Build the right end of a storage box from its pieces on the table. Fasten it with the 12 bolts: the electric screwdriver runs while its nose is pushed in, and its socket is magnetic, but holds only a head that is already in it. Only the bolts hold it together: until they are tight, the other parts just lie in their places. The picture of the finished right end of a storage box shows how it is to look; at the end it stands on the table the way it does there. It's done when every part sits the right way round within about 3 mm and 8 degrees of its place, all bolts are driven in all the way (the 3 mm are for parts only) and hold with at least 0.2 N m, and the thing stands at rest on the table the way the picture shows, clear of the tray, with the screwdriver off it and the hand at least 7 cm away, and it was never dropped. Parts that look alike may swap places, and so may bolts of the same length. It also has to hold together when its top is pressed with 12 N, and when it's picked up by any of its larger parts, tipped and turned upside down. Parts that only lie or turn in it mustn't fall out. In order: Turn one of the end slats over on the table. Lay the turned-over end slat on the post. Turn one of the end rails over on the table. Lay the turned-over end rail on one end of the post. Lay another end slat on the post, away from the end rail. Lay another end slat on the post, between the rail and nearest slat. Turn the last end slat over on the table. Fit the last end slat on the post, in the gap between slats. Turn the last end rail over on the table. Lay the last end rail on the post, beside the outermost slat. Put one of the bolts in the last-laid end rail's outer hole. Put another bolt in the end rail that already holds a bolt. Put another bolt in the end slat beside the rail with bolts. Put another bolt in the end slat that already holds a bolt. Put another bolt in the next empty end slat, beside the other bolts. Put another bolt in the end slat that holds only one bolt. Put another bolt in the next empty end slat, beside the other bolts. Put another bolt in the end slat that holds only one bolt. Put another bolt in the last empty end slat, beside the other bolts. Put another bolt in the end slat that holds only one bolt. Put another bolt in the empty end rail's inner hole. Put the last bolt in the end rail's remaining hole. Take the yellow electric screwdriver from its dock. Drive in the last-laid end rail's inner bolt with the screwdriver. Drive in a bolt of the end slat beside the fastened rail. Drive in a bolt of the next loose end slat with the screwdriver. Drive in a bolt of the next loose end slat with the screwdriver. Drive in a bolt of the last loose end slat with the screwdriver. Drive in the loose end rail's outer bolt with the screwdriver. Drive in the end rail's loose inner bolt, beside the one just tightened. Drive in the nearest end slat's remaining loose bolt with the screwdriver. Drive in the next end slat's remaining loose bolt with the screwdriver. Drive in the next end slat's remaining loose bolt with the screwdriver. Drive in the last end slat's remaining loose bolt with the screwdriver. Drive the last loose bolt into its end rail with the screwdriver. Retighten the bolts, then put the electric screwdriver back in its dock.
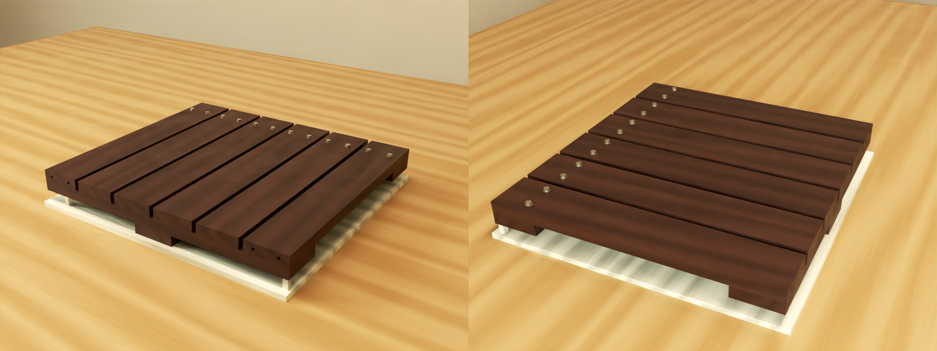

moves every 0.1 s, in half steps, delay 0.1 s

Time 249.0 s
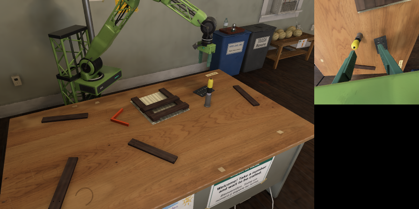C534 R577651582500600499439501580060e476541612

B543551512
B541550510
B540546510
B538542509
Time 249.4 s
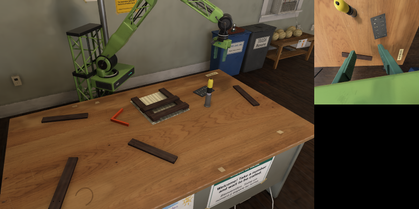C534 R606651603500600498437501577060e504541630

B534539508
B530534508
B526528507
B521523505
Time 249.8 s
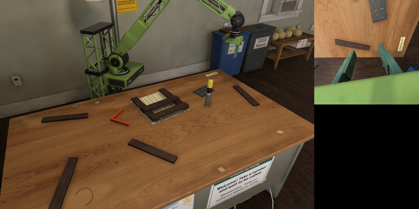C534 R628651619500600498435501576060e526541643

B516517503
B511511502
B505506501
hold
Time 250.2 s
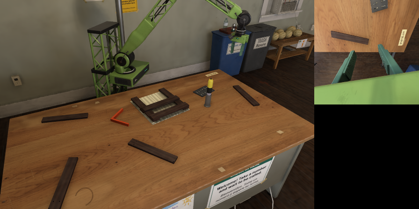C534 R639652626500600499434501575060e536541649

hold
hold
hold
hold
